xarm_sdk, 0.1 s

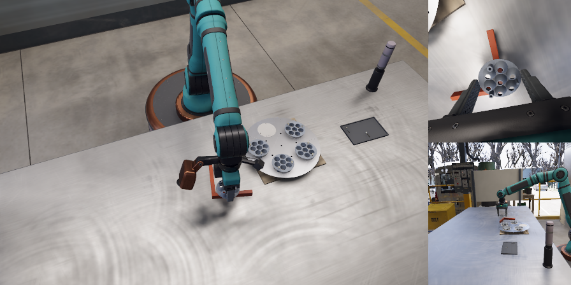R 769 121 60, 1 -1 -100, 99 14 1, 74. Base. Camera 1384 88 1046, -63 -1 -78, -2 100 0
arm.set_servo_cartesian([769.1, 121.5, 60.3, 179.6, 0.4, 98.1])
arm.set_gripper_position(571)
base.move(0.0, 0.0, 0.0)

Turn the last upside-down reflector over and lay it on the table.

arm.set_servo_cartesian([768.9, 133.0, 47.8, 179.6, -0.1, 96.6])
arm.set_gripper_position(533)
base.move(0.1, -0.1, 0.0)
